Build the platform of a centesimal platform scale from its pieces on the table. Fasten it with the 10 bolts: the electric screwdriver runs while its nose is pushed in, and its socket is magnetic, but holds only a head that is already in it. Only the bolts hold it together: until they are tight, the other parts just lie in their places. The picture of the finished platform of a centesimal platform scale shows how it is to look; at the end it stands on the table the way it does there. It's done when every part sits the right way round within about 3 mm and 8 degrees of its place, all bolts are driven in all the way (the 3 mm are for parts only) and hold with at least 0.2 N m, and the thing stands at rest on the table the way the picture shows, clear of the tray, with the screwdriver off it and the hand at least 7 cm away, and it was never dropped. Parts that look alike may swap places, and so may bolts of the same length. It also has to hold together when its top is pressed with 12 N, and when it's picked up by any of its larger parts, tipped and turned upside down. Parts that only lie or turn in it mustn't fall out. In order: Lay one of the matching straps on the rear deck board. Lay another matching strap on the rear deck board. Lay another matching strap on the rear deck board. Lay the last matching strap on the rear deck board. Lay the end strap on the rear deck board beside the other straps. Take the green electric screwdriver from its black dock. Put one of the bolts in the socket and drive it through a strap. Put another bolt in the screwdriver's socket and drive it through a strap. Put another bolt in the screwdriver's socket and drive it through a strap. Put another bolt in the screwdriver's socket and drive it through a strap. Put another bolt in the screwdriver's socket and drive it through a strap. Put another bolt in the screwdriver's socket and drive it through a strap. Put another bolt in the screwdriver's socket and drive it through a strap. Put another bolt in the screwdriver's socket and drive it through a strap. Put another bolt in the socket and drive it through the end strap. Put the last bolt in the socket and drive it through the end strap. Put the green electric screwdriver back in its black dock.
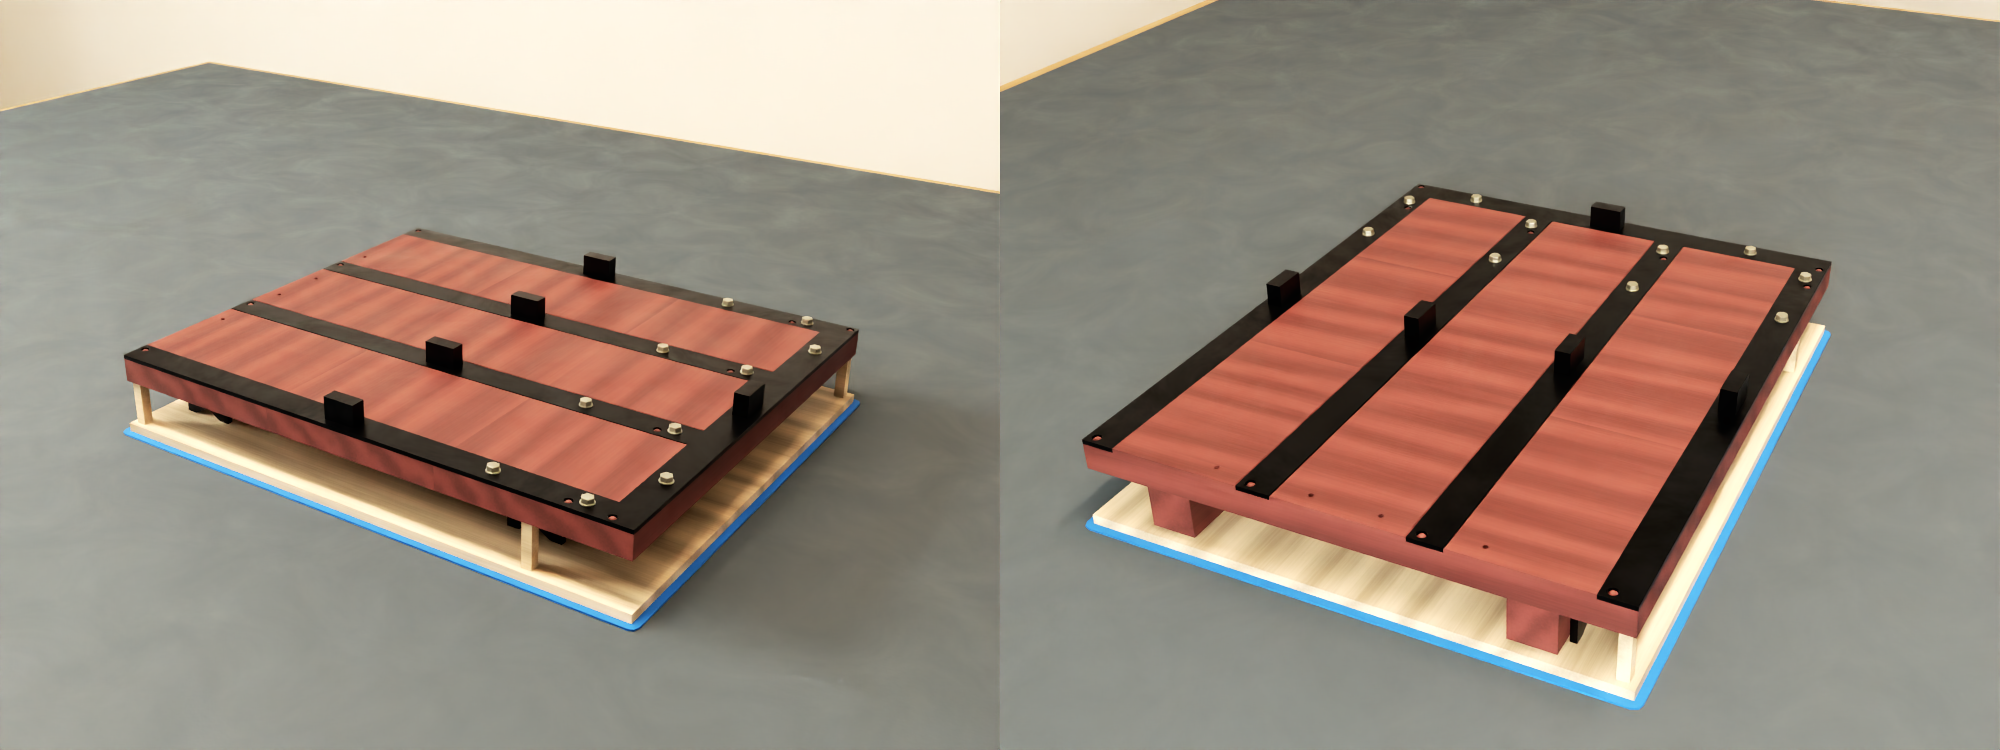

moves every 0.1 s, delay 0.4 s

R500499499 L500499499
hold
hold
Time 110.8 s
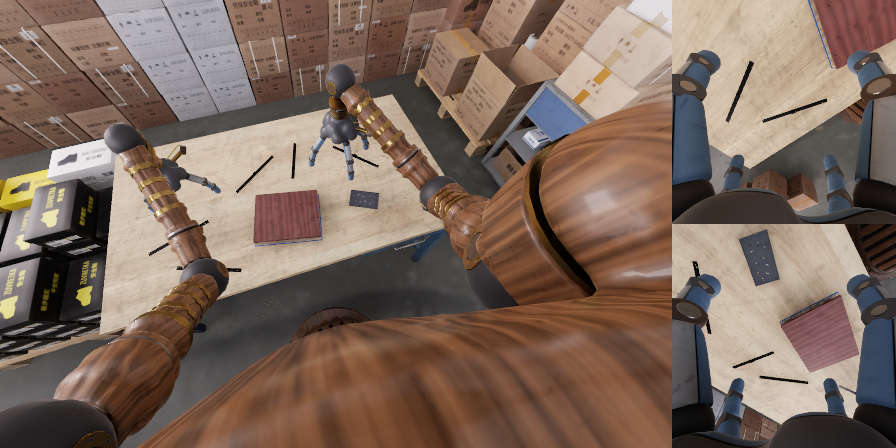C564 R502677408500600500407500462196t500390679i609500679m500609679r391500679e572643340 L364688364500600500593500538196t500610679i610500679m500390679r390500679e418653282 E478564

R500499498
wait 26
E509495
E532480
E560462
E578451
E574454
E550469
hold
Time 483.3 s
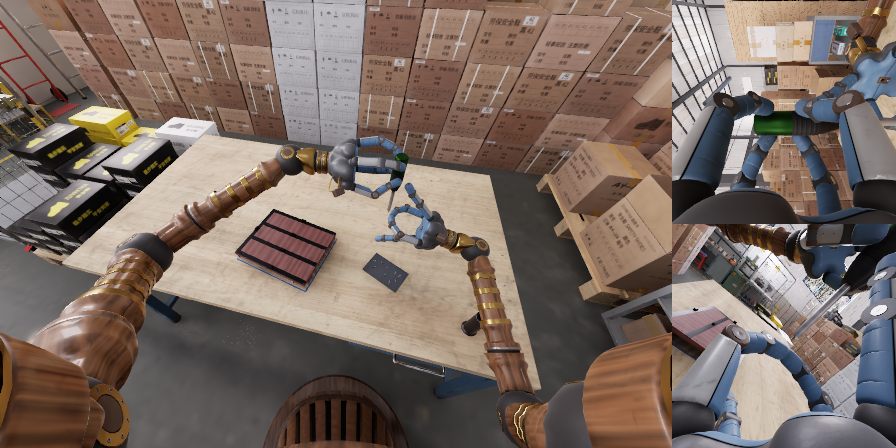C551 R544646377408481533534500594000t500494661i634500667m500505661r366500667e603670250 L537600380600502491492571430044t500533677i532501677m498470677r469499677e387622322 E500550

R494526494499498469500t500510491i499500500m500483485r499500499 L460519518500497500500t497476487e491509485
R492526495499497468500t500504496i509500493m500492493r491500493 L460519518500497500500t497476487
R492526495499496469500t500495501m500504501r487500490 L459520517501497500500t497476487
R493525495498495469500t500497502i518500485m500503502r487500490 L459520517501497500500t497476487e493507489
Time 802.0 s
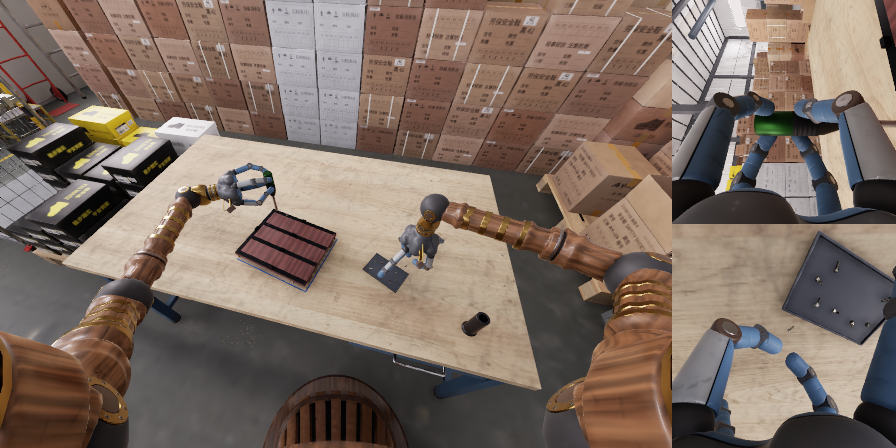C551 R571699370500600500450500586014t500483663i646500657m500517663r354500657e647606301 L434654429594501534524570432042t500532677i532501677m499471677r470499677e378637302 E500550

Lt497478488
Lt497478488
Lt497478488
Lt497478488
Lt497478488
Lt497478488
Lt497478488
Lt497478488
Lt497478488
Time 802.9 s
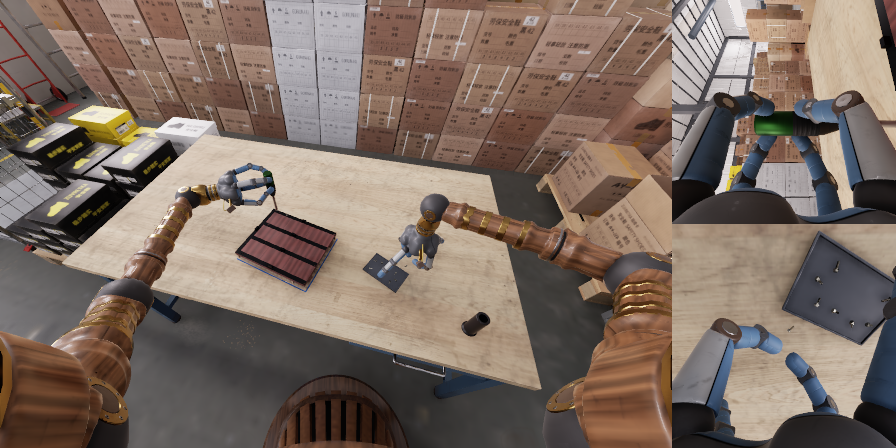C551 R571699370500600500450500586014t500483663i646500657m500517663r354500657e647606301 L434654429594501534524570432042t500532677i532501677m499471677r470499677e378637302 E500550

Lt497478488
Lt497478488
Lt497478488
Lt497478488
Lt497478488
Lt497478488
Lt497478488
Lt497478488
Lt497478488
Lt497478488
Lt497478488
Lt497478488
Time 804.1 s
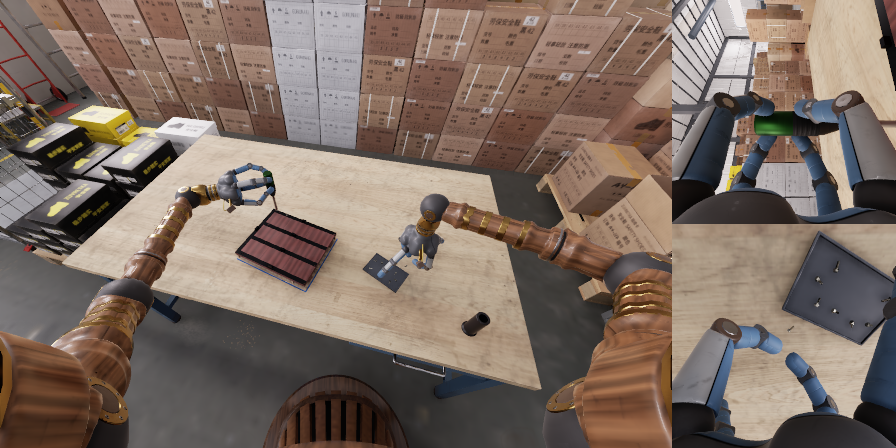C551 R571699370500600500450500586014t500483663i646500657m500517663r354500657e647606301 L434654429594501534524570432042t500532677i532501677m499471677r470499677e378637302 E500550

Lt497478488
Lt497478488
Lt497478488
R500500499500501500500 Lt497478488
R497507498500502500500 Lt497478488
R495514496500503500500 Lt497478488
R493518496500504500500 L500499499t497478488
R493518496500504500500 Lt497478488
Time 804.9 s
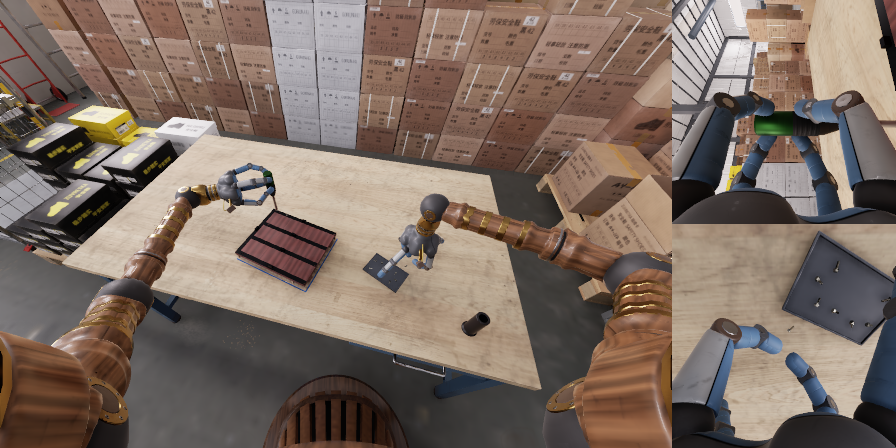C551 R571699370500600500450500587014t500483663i646500657m500517663r354500657e647606301 L434654429594501534524570432042t500532677i532501677m499471677r470499677e378637302 E500550

R496514497 Lt497478488
R499509498e496503502 Lt497478488
R500505499 Lt497478488
R500502499 Lt497478488
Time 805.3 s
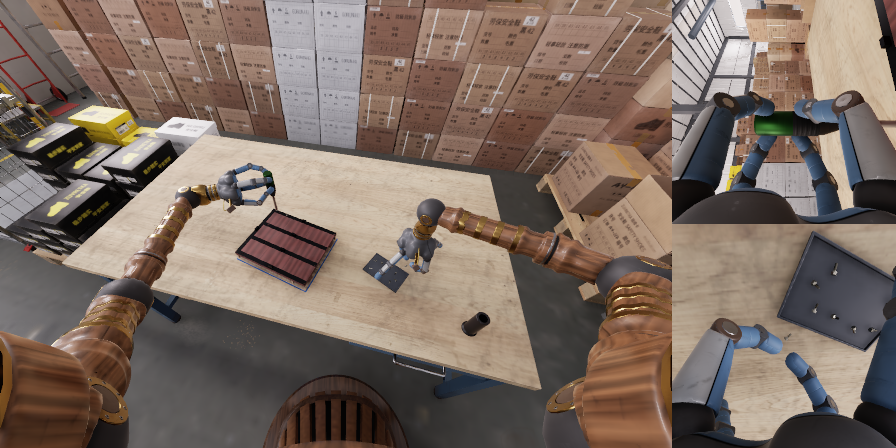C551 R568705369500600500454500589014t500483663i646500657m500517663r354500657e644612301 L434654429594501534524570432042t500532677i532501677m499471677r470499677e378637302 E500550

R500501498 Lt497478488
Rt500503500m500497500 Lt497478488
Rt500505500m500495500 Lt497478488
Rt500505500m500495500 Lt497478488
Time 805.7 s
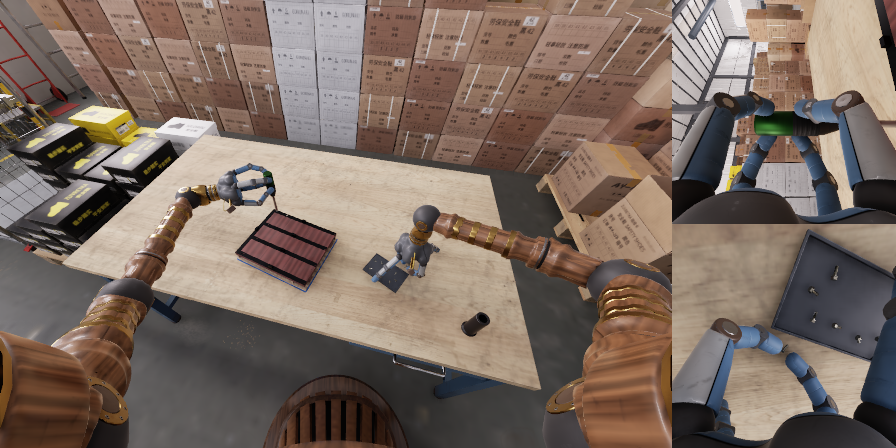C551 R568710369500600500455500590014t500483663i646500657m500517663r354500657e643613301 L434655429594501534524570432042t500532677i532501677m499471677r470499677e378637302 E500550

Rt500505500m500495500 Lt497478488
Rt500505500m500495500 Lt497478488
Rt500505500m500495500 Lt497478488
R501499499500501500500t500501498i499500501m500498498r501500501 Lt497478488
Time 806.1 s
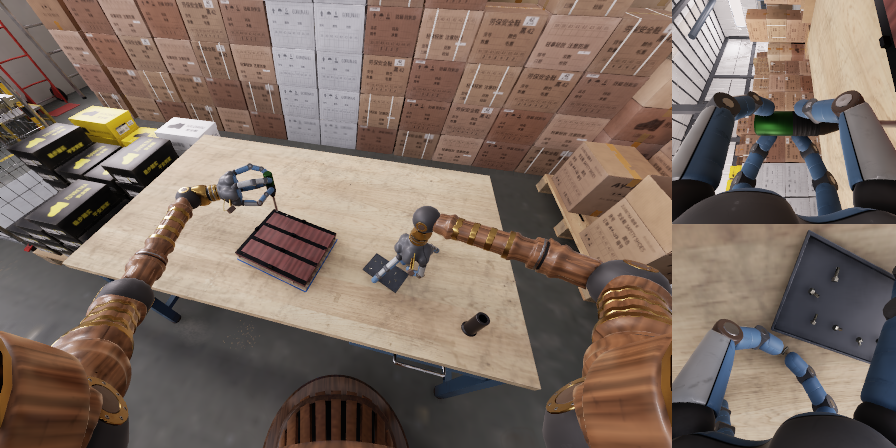C551 R568710368500600500455500589009t500486663i646500657m500514663r354500657e643613301 L434655429594501534524570432042t500532677i532501677m499471677r470499677e378637302 E500550

Ri495500504m500497497r505500504 Lt497478488
Ri494500505r507500506 Lt497478488
Ri494500505m500498498r508500506 Lt497478488
Rt500502499i495500504r506500505 Lt497478488
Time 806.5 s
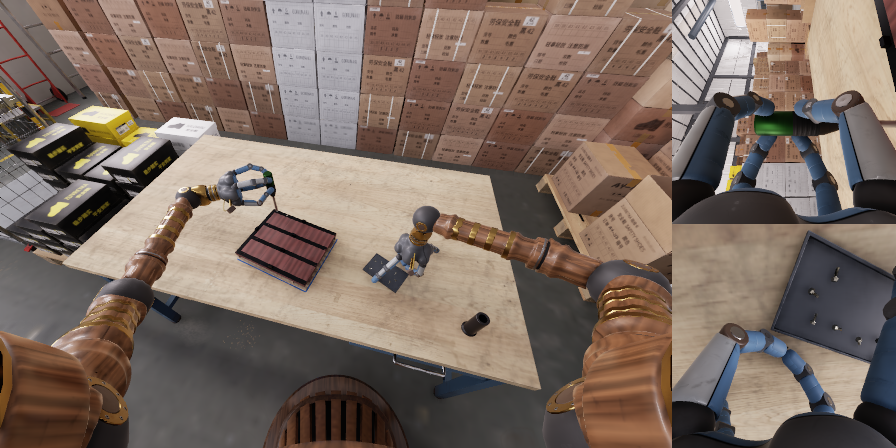C551 R568710368500600500455500589000t500491664i646500657m500510664r354500657e643613301 L434655429594501534524570432042t500532677i532501677m499471677r470499677e378637302 E500550

Ri495500504r505500504 Lt497478488
Ri494500504 Lt497478488
R500500500 Lt497478488
Ri495500504 Lt497478488
